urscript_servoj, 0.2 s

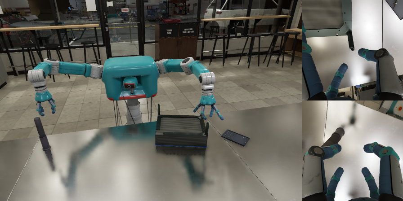R joints 102 83 -92 72 109 -94 -55, 502 -504 249, 0 0 -100, 42 91 0, 60, tips 0 -37 123, 36 0 123, 0 36 123, -37 0 123. L joints 104 47 -106 34 -62 78 124, 674 397 212, 21 4 -98, -49 87 -7, 34, tips 0 23 123, 96 0 108, 0 -24 123, -90 0 114. Torso joints 351. Base. Camera 1565 -39 793, -89 12 -45, 14 99 -3
servoj([1.7866, 1.4457, -1.5997, 1.2637, 1.8964, -1.6477, -0.9668]) # right
rq_move(135) # right
set_thumb([0.000, -0.037, 0.123]) # right
set_index([0.036, 0.000, 0.123]) # right
set_middle([0.000, 0.036, 0.123]) # right
set_ring([-0.037, 0.000, 0.123]) # right
servoj([1.8071, 0.8210, -1.8558, 0.5885, -1.0799, 1.3575, 2.1671]) # left
rq_move(187) # left
set_thumb([0.000, 0.023, 0.123]) # left
set_index([0.096, 0.000, 0.108]) # left
set_middle([0.000, -0.024, 0.123]) # left
set_ring([-0.090, 0.000, 0.114]) # left
set_torso([0.351])
set_base([0.000, 0.000, 0.0000])

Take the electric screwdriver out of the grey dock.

servoj([1.7570, 1.3936, -1.5973, 1.0493, 1.8815, -1.6733, -1.0010]) # right
rq_move(127) # right
set_thumb([0.000, -0.038, 0.123]) # right
set_index([0.038, 0.000, 0.123]) # right
set_middle([0.000, 0.037, 0.123]) # right
set_ring([-0.038, 0.000, 0.123]) # right
servoj([1.8072, 0.8210, -1.8558, 0.5876, -1.0797, 1.3584, 2.1664]) # left
set_middle([0.000, -0.023, 0.123]) # left
set_ring([-0.094, 0.000, 0.111]) # left
set_base([0.000, 0.000, -0.0002])
